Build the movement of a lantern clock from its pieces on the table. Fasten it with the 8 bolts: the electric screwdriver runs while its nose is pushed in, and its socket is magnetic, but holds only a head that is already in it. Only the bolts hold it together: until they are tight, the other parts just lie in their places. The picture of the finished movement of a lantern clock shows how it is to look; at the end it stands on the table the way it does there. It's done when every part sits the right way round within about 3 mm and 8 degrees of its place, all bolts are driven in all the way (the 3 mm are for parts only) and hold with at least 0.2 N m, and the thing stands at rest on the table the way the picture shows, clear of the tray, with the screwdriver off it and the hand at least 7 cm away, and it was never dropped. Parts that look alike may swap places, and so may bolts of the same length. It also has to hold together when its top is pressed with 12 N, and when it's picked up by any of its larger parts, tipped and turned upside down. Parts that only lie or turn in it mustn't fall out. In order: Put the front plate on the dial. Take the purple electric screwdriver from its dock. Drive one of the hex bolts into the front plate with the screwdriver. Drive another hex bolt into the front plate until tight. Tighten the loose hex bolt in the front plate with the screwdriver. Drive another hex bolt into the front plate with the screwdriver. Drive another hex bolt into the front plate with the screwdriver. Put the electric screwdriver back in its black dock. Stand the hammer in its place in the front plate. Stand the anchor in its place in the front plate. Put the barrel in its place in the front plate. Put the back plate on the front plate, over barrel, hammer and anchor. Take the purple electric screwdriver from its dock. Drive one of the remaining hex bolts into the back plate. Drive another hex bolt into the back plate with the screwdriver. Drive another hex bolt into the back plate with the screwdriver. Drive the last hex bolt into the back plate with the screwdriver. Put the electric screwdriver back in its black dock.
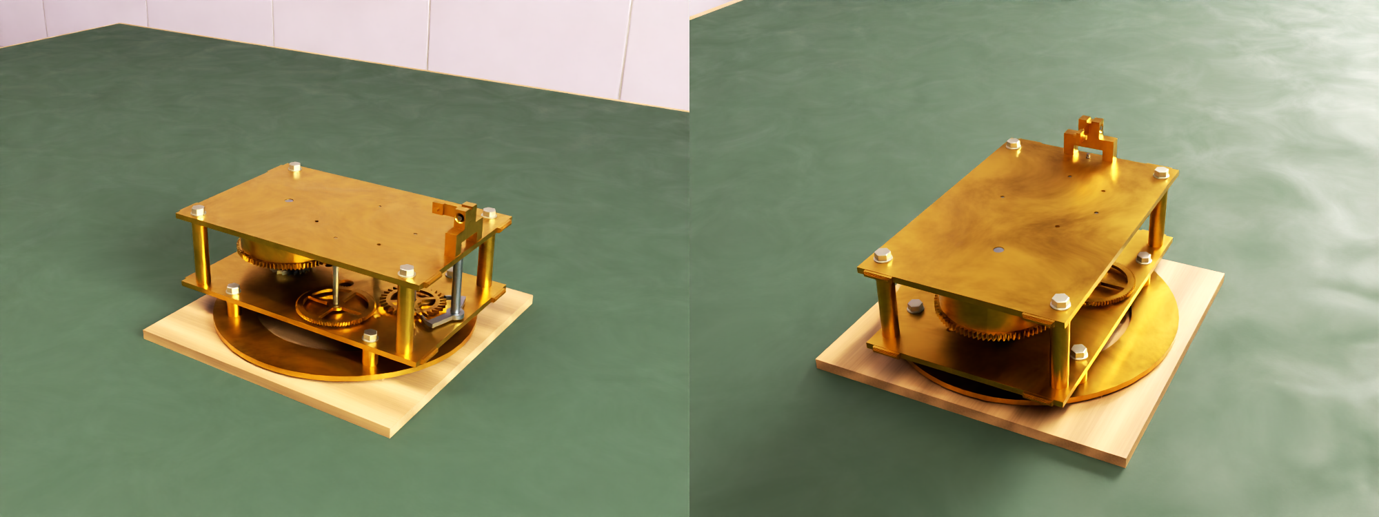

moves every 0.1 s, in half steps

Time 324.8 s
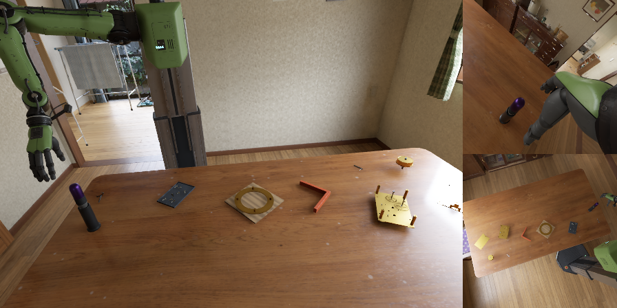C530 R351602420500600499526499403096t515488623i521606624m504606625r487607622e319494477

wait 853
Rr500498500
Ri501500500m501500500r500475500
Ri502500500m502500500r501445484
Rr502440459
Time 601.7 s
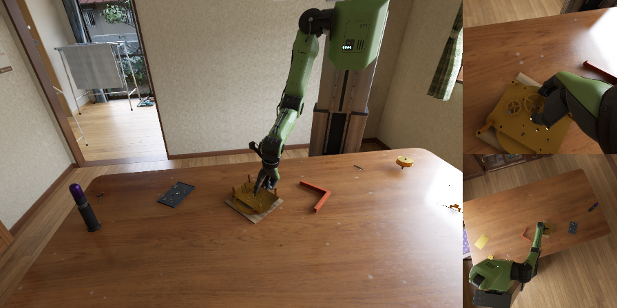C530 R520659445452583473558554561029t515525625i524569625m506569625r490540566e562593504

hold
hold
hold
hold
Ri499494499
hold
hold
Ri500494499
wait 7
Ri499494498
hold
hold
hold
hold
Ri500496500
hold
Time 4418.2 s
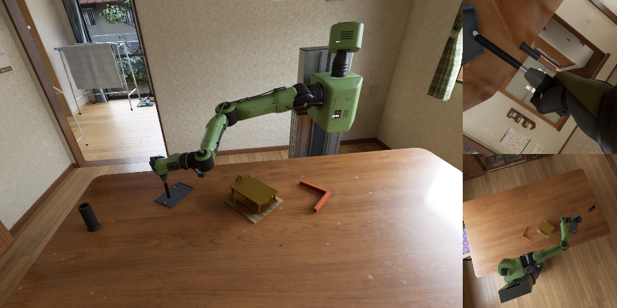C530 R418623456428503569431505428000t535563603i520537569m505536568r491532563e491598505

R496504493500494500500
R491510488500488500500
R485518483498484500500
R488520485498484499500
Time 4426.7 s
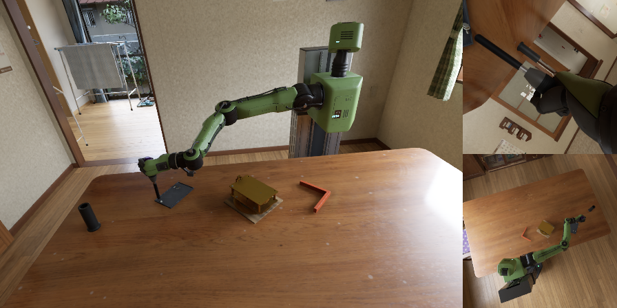C530 R405624456421502561439505421000t535563603i520537569m506536568r490532563e491596506

hold
hold
hold
Rm500511490r499511489
hold
hold
Rm499511491
hold
hold
hold
hold
hold
hold
Rr500511489
hold
hold
hold
hold
hold
hold
Rm500512491r499511489
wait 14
Rr498511489
hold
hold
hold
hold
Rr499511489
Rm501511491
hold
hold
hold
hold
Rm500511490
Rr500512489
hold
Rm499511491
hold
hold
hold
hold
Rr499511489
hold
hold
hold
hold
hold
Rr498511490
hold
hold
hold
hold
hold
Rr499511489
hold
Ri502509487m500512491
Rr500511489
hold
hold
hold
hold
hold
hold
hold
Rm500511491
Ri501509488
Rr499511489
hold
hold
hold
hold
hold
hold
hold
hold
Rr498511489
hold
hold
hold
Ri501509487
hold
hold
Rr499512490
hold
hold
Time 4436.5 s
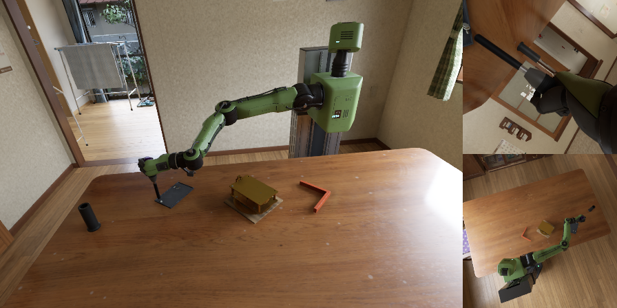C530 R405624456421502561439505421000t535563603i520537569m506535568r491532563e491596506

Rm500511490
Rr500511489
hold
hold
hold
Ri501509488
hold
hold
hold
Rr499511489
Rm500512491
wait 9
Rr498511490
hold
hold
hold
hold
hold
Rr499511489
Rm499511491
hold
hold
Rr500511489
hold
hold
hold
Rm500511491
hold
hold
hold
hold
hold
hold
hold
Rm500511491r499511489
hold
hold
hold
hold
hold
hold
hold
Rm501511490
hold
hold
hold
hold
Rm500511491
hold
hold
Rm499511491
hold
hold
hold
hold
hold
hold
Rr498511490
hold
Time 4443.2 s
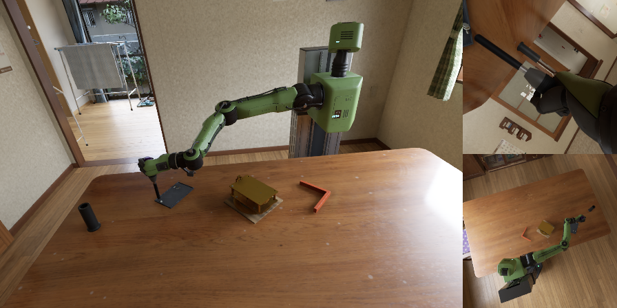C530 R405624456421502561439505421000t535563603i520537569m505536568r490532563e491596506

hold
hold
hold
Rr499511489
hold
hold
Ri502509488m500512491
Rr500511489
hold
hold
hold
hold
hold
Ri501509488
hold
hold
hold
hold
Rr499511489
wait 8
Rm500511490
hold
Rr498511489
hold
hold
hold
hold
hold
Ri501509488
Rr499512489
hold
Rm500512491
hold
Rr500512489
hold
hold
hold
hold
hold
hold
Rr499511489
hold
hold
hold
hold
Rr498511490
hold
hold
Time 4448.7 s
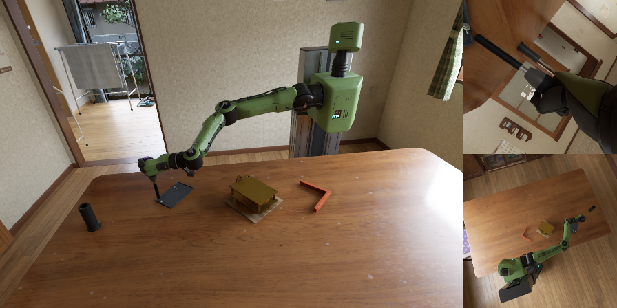C530 R405624456421502561439505421000t535563603i520537569m505536568r491532563e491596506

hold
hold
hold
Rr499511489
hold
hold
hold
hold
Rr500511489
hold
hold
hold
hold
hold
hold
Rm499511490
hold
Rr499511489
hold
hold
hold
hold
hold
Rm500511491
hold
hold
hold
hold
hold
hold
hold
hold
hold
Rm500512491
hold
Rr498511489
hold
hold
hold
hold
Rr499511489
hold
hold
hold
hold
Rr500511489
hold
hold
hold
hold
Rm501511491
hold
hold
hold
Rm500511490
hold
hold
Rm499511491r499512490
hold
hold
hold
hold
Rr498511489
hold
hold
hold
hold
hold
Rr499511489
hold
hold
hold
hold
Rr500511489
hold
hold
hold
hold
hold
hold
hold
hold
hold
hold
hold
Rr499511489
Rm500512491
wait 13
Rr498511489
hold
hold
Rm500511490
hold
hold
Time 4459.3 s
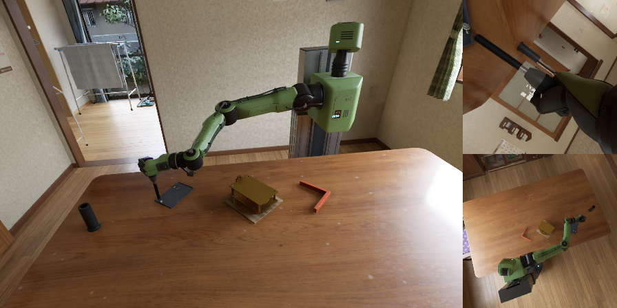C530 R405624456421502561439505421000t535563603i520537569m506535568r491532563e491596506

Rr499511489
hold
hold
hold
Rr500512489
hold
hold
Rm500512491
hold
hold
hold
hold
hold
Rr499511489
hold
hold
hold
hold
hold
Rr498511490
hold
hold
Ri501509487
hold
hold
Rr499511489
hold
hold
hold
Rr500511489
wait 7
Rm499511490
hold
Rr499511489
hold
hold
hold
hold
hold
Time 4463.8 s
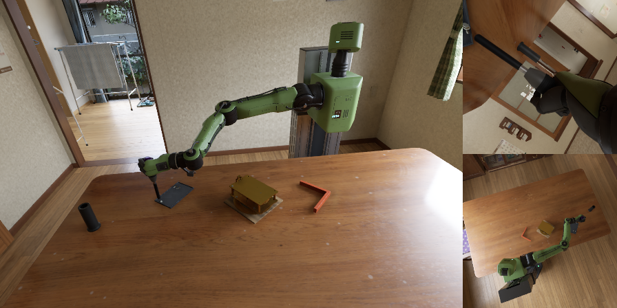C530 R405624456421502561439505421000t535563603i520537569m505535568r491532563e491596506

R502488500m500512491
R502472500e500476500
R502454500e500460500
R502446501e500450500
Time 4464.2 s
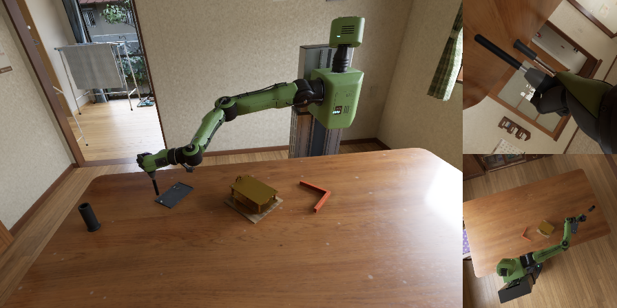C530 R405618456421502561439505421000t535563603i520537569m505536568r491532563e491591506

R500440502e500444500
R500444500e500444500
R502452500i502509488e500450500
R502466501m500511491e500462502
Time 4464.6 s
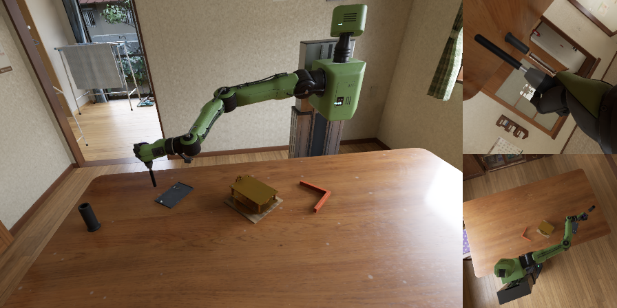C530 R405607456421502561439505421000t535563603i520537569m505536568r491532563e491581505

R502484501
hold
Ri501509488
hold
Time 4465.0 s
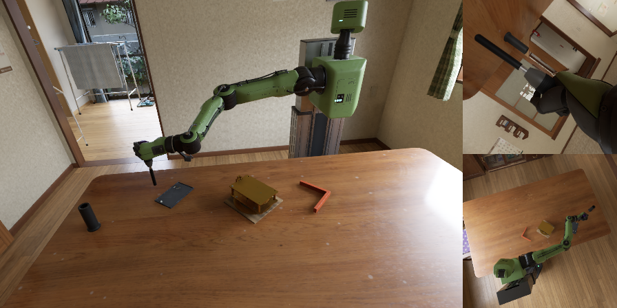C530 R405607456421502561439505421000t535563603i520537569m505536568r491532563e491578506

hold
hold
hold
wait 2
R502496500r498511490
